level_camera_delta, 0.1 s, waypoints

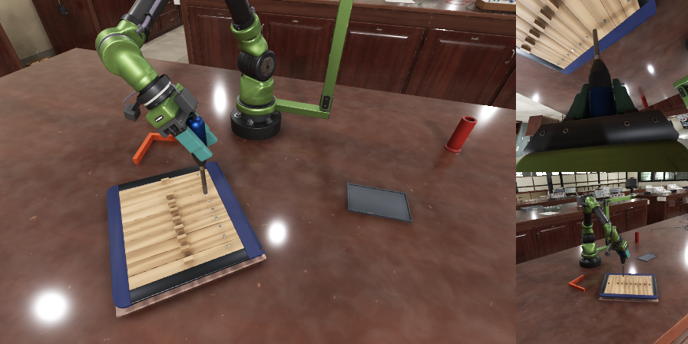R -98 335 459, 57 82 -4, 8 0 100, 40. Camera 508, 2 66 75, 100 -2 0

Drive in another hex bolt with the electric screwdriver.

R500504500500500500490
